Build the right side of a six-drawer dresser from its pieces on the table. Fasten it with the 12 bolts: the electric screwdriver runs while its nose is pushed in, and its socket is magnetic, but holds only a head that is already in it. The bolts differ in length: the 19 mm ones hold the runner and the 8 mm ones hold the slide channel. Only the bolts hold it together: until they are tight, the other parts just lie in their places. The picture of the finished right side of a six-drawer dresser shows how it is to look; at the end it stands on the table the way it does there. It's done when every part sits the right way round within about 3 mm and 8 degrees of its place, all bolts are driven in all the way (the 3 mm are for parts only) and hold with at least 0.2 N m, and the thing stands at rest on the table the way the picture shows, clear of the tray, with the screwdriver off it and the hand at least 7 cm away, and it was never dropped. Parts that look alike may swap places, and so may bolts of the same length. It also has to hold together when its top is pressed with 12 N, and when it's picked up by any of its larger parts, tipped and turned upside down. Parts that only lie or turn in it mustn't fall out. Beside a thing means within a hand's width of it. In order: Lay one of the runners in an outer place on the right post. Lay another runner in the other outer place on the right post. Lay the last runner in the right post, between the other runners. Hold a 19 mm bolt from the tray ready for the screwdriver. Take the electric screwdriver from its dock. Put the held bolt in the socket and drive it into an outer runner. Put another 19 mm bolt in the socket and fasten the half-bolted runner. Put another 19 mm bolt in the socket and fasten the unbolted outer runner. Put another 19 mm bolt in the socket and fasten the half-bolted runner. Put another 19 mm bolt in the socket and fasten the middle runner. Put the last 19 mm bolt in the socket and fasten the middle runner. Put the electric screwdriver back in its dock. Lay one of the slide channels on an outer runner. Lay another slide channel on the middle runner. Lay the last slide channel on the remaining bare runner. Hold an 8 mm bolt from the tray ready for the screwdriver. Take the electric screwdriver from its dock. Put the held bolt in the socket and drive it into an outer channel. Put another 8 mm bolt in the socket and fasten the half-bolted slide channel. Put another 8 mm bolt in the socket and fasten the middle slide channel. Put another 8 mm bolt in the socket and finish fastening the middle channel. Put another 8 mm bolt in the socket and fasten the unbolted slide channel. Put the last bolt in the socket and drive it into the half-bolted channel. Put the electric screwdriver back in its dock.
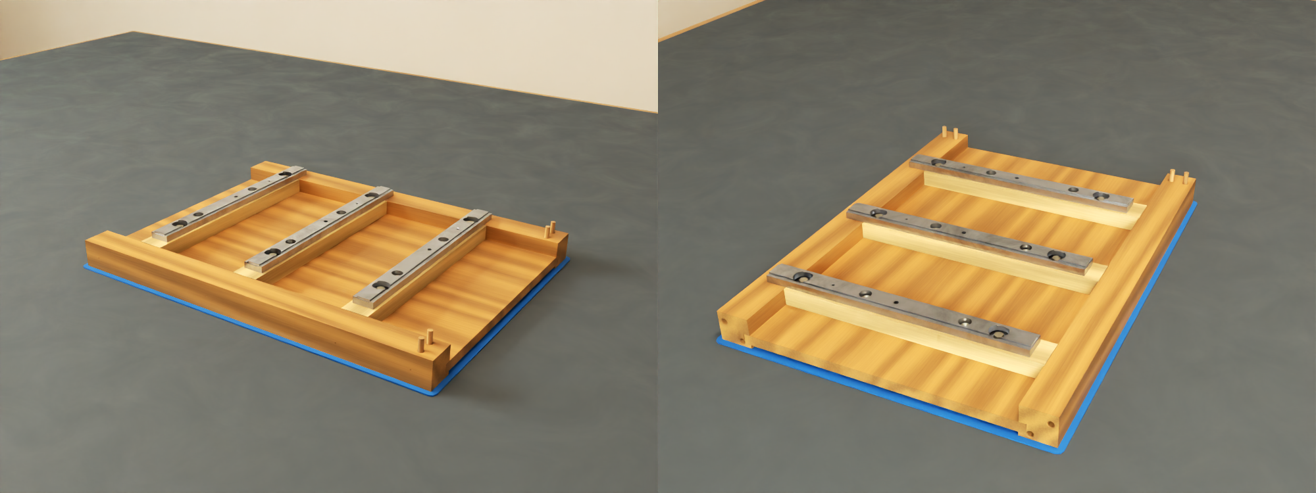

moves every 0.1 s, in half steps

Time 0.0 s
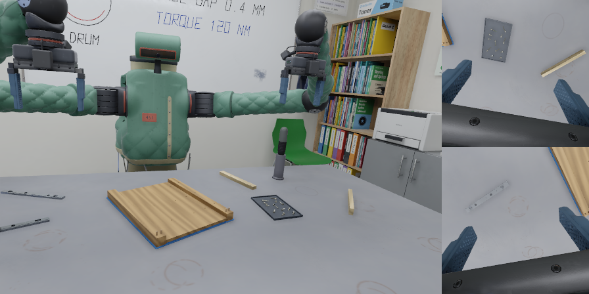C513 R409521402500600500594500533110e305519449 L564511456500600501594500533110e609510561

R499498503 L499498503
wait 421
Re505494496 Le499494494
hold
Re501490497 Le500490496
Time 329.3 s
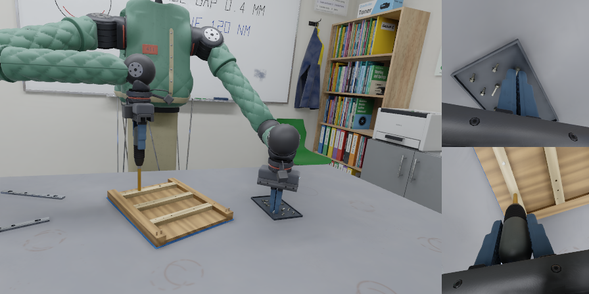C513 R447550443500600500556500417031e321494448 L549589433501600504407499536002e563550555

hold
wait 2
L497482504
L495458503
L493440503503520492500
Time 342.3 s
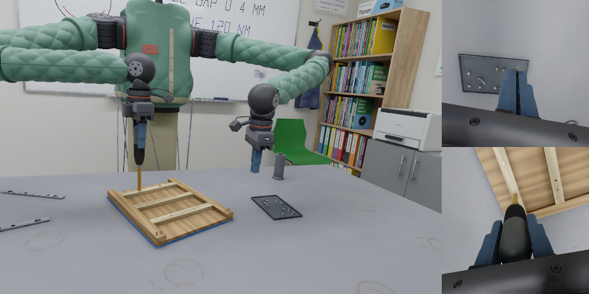C513 R447549443500600500556500417031e320495448 L532563447494600504477495597002e601473544

R501462502 L452492543491502555500
R508444503 L455492535491502555500
R538440502 L457492525491500555500
R569448496 L460496514488500554500
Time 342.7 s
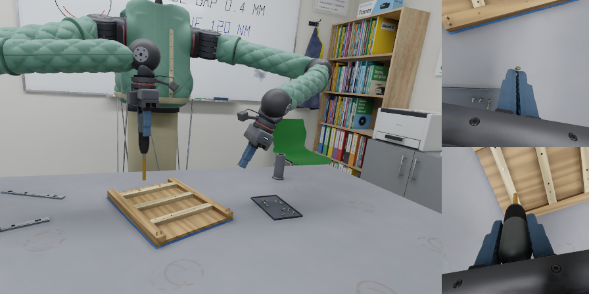C513 R452539443500600500556500417031e324492446 L523562453456590497480494598002e607480560

R593458491 L466502503488502554500
R600466486 L469504495488502554500e491562524
R602466487 L471504485488500554500
R601464489 L473502475488500554500
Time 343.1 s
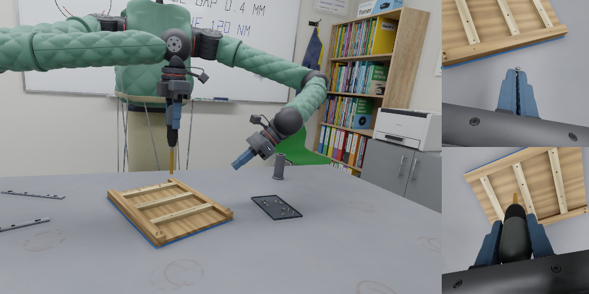C513 R474532440500600501556501417031e345490439 L517563451425566491484495599002e607492568

R604462490 L476506467488500554500
R601464489497500499500 L481508460487498553500
R601464489 L484512452487498553500
R602466491 L488512451486498551500
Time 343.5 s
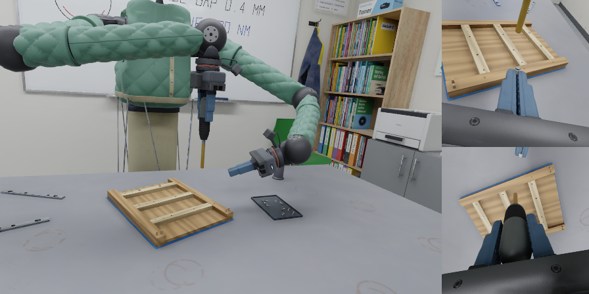C513 R497525437499600500556500417031e368486436 L514566441406532486485498599002e600511567

R599470490 L491508458490498540500
R589474491 L493504470493498528500e442576477
R557496495 L493500486496500515500
R526516499
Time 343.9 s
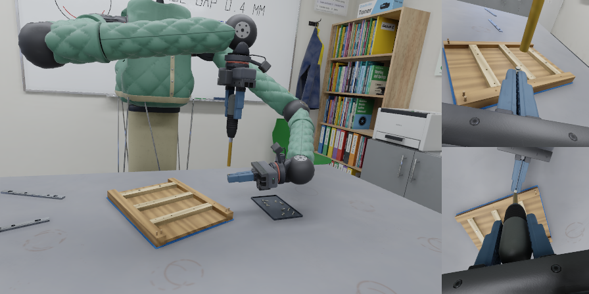C513 R514523435499600500556500417031e387482437 L513567436402513485484499599002e590525565

R502516499
hold
hold
hold
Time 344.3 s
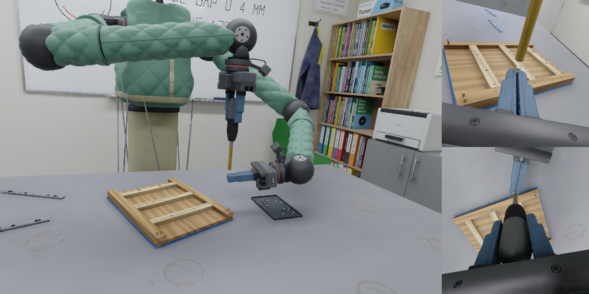C513 R514525435500600499556500417031e388484437 L513567436402514485484499599002e590525565

hold
hold
R496496502
R496496502
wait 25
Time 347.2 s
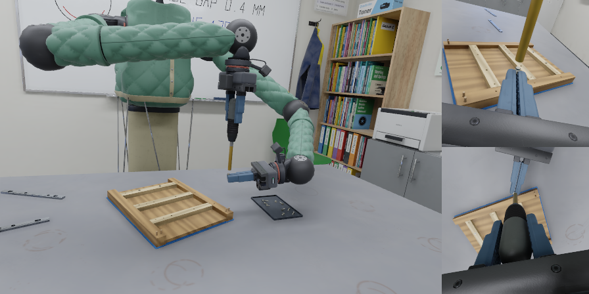C513 R514525435500600500556500417031e388484437 L513567436402514485484499599002e590525565

R495496504
R495500504
R495510503
R496514502 L498496501
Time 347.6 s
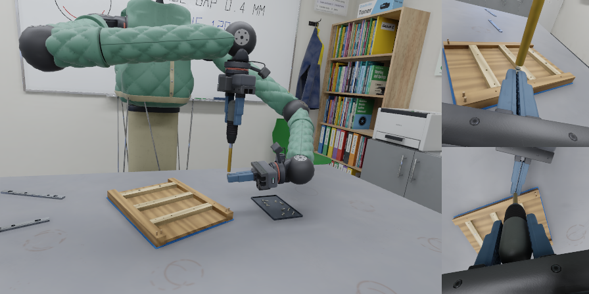C513 R513527436500600499556500417031e387485437 L513567436402514485484499599002e590525565

R499508503
R499500503
R496498502
hold
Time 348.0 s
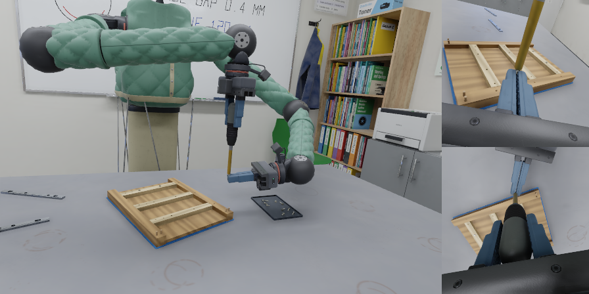C513 R514528436500600499556500417031e387485437 L513567436402514485484499599002e590525565

hold
R498496501
hold
hold
hold
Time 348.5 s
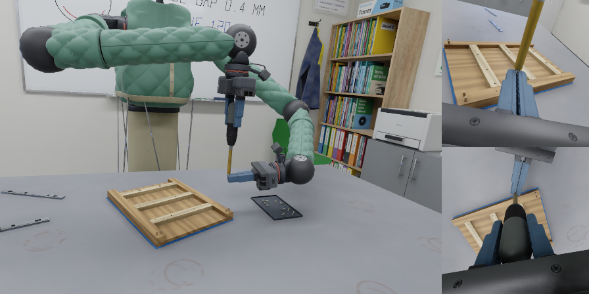C513 R514528435500600500556500417031e387485437 L513567436402514485484499599002e590525565

hold
R496498502
hold
Re509476496
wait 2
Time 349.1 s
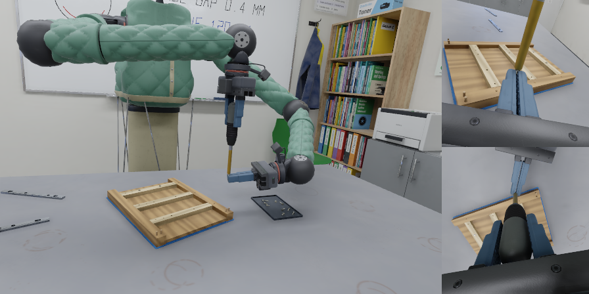C513 R514528435500600500556500417031e387481437 L513567436402514485484499599002e590525565

R497498504
hold
hold
hold
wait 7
